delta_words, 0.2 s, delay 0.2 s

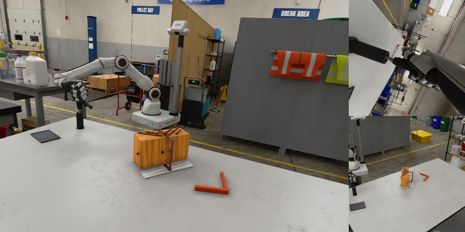R -546 315 1106, 18 29 -94, 98 -9 17, 0, tips 92 136 113, 31 50 89, 8 54 78, -17 56 79, -41 61 67. Base. Camera 503, 3 30 95, 100 -10 0

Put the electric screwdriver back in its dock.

R down 22 tipaway 1t500500501i500501498m500502500r500502498l500500500 B500500500
